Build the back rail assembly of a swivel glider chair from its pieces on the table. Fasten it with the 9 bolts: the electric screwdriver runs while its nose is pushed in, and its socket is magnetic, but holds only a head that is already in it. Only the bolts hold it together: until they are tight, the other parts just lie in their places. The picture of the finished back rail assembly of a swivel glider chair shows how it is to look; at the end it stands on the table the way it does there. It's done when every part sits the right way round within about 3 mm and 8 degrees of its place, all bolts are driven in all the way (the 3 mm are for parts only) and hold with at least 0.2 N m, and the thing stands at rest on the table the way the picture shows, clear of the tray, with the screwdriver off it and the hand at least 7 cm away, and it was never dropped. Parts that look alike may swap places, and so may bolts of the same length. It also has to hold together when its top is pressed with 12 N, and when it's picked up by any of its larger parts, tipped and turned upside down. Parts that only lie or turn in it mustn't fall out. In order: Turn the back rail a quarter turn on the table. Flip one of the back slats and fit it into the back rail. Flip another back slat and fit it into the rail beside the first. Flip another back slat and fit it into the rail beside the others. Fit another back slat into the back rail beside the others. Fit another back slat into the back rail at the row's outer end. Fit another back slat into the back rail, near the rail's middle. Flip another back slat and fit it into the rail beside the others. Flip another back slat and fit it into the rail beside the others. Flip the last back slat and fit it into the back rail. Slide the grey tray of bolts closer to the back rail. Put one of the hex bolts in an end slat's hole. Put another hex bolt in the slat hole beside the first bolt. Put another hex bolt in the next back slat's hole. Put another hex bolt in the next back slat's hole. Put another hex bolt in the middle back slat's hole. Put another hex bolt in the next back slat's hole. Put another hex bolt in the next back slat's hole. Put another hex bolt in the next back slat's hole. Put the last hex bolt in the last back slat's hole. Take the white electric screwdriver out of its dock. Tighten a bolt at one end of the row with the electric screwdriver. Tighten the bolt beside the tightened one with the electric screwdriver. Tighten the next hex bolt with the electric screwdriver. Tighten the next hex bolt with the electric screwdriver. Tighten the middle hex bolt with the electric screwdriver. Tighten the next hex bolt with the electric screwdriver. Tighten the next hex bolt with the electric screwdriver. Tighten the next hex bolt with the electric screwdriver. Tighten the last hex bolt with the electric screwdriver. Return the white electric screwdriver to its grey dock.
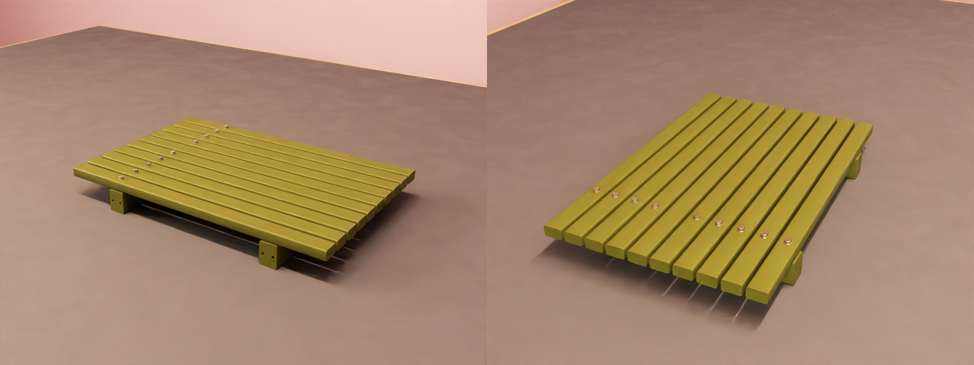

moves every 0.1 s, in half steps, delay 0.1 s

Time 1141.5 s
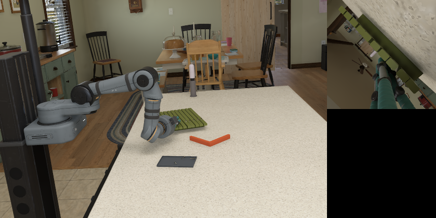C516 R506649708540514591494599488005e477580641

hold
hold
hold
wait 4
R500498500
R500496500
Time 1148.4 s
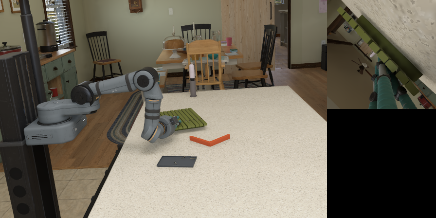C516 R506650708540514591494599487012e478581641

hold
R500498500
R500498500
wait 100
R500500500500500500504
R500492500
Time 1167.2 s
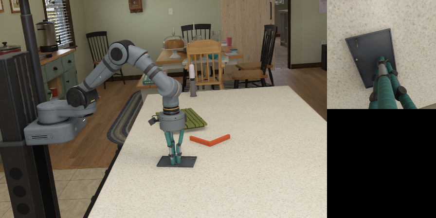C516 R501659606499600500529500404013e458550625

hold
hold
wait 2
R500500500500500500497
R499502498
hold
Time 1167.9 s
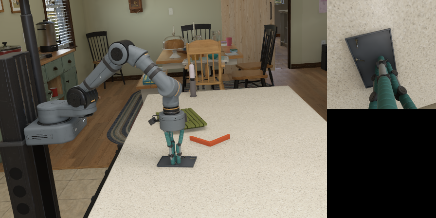C516 R501659606499600500529500404010e458550625

R499504498
R500504500500500500490
hold
R498504501
hold
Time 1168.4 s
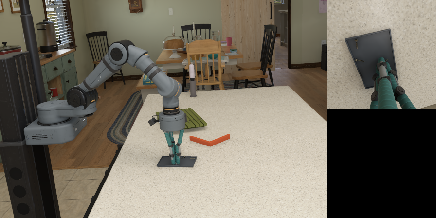C516 R501659606500600499529500404005e458550625

hold
R500504500
hold
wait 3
R500504500500500500514
R500504500500500500505
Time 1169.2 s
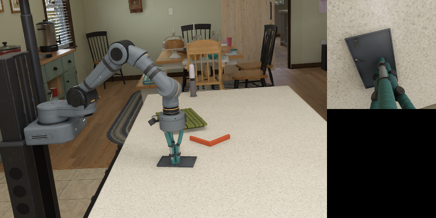C516 R501659606500600499529500404006e458550625

hold
hold
hold
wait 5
R499506503500500500495
R499506503500500500495
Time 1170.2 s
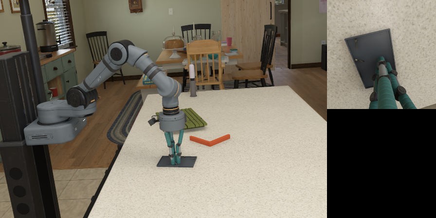C516 R501659606500600500529500404010e458550625

R500504500501500502491
R500498500
R500504500
hold
hold
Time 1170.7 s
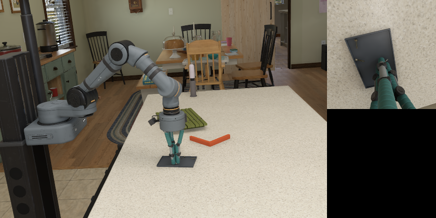C516 R501659606500600500529500404005e458550625

hold
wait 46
R500496500
R501486502
R502468504502500499500
R500452511504502498500
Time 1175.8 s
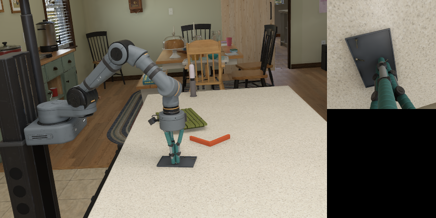C516 R501657606499600500529500404005e457548626

R502448525509506496500
R501452543517510493500
R502464566527512491500
R504478587535516490500
R507488597538518488500
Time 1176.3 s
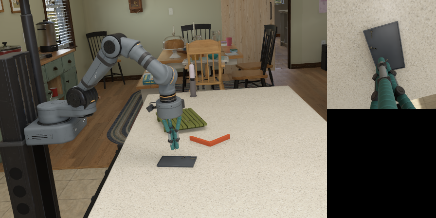C516 R501645618506599515522513403005e450541628

R506492600541520489500
R504492601544520490500
R506492600544518490500
R506490600544518492500
R506490600545516494500
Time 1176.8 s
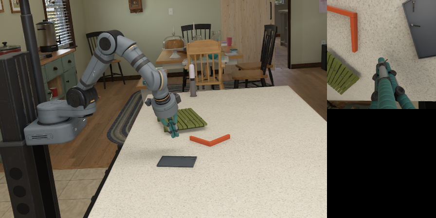C516 R503643646521585548508547412005e448540629

R506492600546516496500
R506494600546516496500
R508492601547514498500
R509490598547512498500
R508488596545510498500
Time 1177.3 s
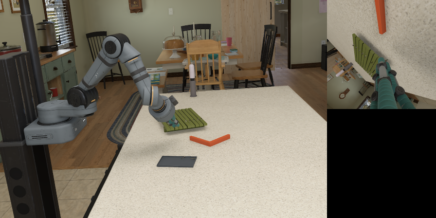C516 R504640673532558575499579439005e456547629

R506488595546510500500
R505494594546508500500
R506500591544508501500
R506508576538506501500
R505516557529504501500
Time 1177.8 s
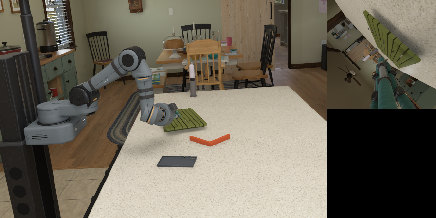C516 R506638698539525589495597476005e471564635

R501520534518502501500
R499522518509500501500
R499516507
hold
hold
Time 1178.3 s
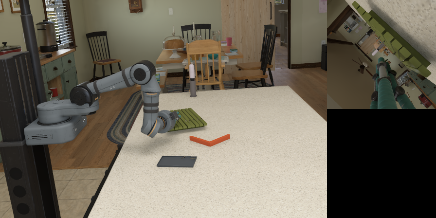C516 R507643705539514591494599488005e475574638

hold
hold
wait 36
R498502501
R496504502
R491508504
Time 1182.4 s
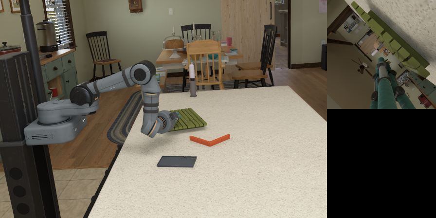C516 R506643705539514591494599487005e475574638

R486512508
R482516510
R480518509
R485516506
R491514504
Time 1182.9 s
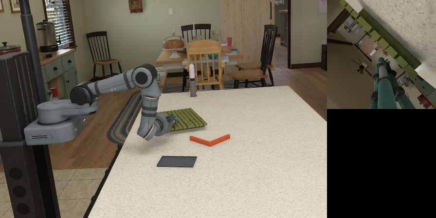C516 R502647707540514591494599487005e477578639

R496512502
R498508501
hold
hold
hold
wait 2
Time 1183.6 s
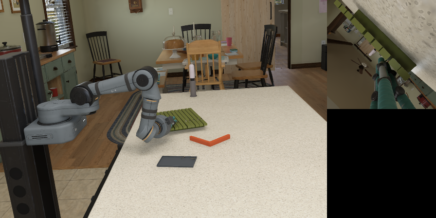C516 R501649707539514591494599487005e477580639

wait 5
R500502500
R500504500
R500504500
hold
R500502500
R500504500
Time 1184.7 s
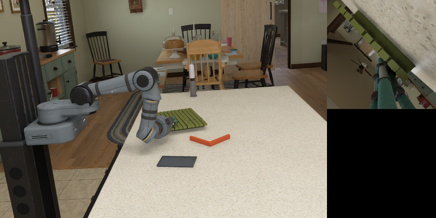C516 R501649707539514591494599487005e477581639

hold
R500502500
R498502501
R500504500
R500502500
hold
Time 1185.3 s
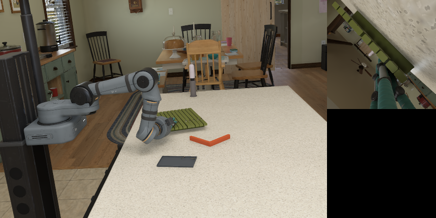C516 R501650707539514591494599487005e478582639

hold
hold
hold
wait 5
R498500501
hold
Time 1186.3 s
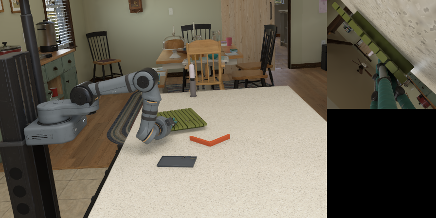C516 R501650707540514591494599487005e478581639

hold
hold
R501500502500500500514
R500500500500500500503
R500498500500500500504
hold
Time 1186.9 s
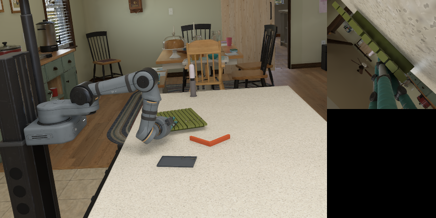C516 R501650707540514591494599487010e477581639

R500498500500500500503
hold
R500498500
hold
hold
